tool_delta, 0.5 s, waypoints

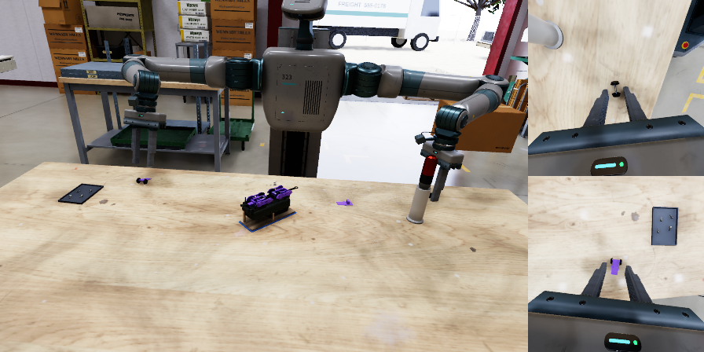R -391 453 1017, -8 96 -27, -96 -1 27, 44. L 572 514 961, 1 100 -1, -24 1 97, 36. Base. Camera 527, 2 44 90, 100 -4 0

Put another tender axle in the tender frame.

R500500500 L511502476500500493508 B500500500
